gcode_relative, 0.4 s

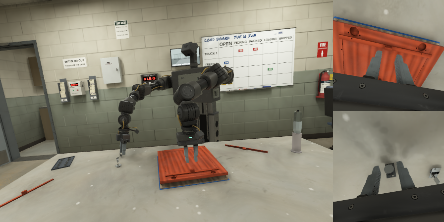R 700 -182 35, 19 -6 -98, 29 96 0, 34. L 677 315 101, 0 0 -100, 71 -71 0, 28. Base. Camera 1219 662 428, -75 -64 -16, -64 77 -9

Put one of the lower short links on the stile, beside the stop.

T1 G91 G1 X1.4 Y-0.3 Z-9.3
